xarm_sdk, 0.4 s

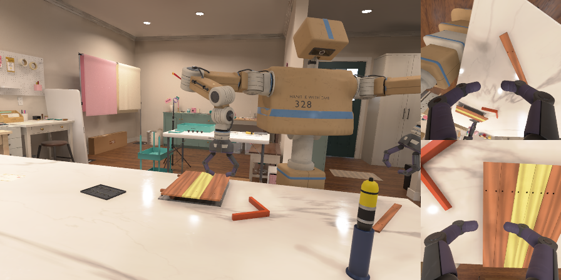R 264 -449 89, 0 0 -100, -30 -95 0, 42, tips 0 -29 130, 0 29 131. L 346 193 142, -18 -37 -91, 96 15 -25, 33, tips 0 25 130, 0 -25 131. Base. Camera 1193 -591 378, -98 11 -16, 10 99 4
right.set_servo_cartesian([264.3, -448.7, 89.2, 179.8, -0.1, -17.3])
right.set_gripper_position(281)
right.move_thumb(0.0, -29.3, 129.7)
right.move_index(0.0, 29.0, 130.6)
left.set_servo_cartesian([346.1, 193.4, 141.5, -164.5, 19.4, 104.0])
left.set_gripper_position(222)
left.move_thumb(0.0, 24.8, 130.3)
left.move_index(0.0, -24.7, 131.0)
base.move(0.0, 0.0, 0.0)

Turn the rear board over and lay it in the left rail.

right.set_servo_cartesian([264.4, -448.8, 89.3, 179.9, -0.1, -17.3])
right.move_thumb(0.0, -29.2, 129.7)
right.move_index(0.0, 28.8, 130.6)
left.set_servo_cartesian([354.5, 204.0, 115.3, -176.2, 2.2, 123.0])
left.set_gripper_position(221)
left.move_thumb(0.0, 24.9, 130.4)
left.move_index(0.0, -24.7, 130.9)
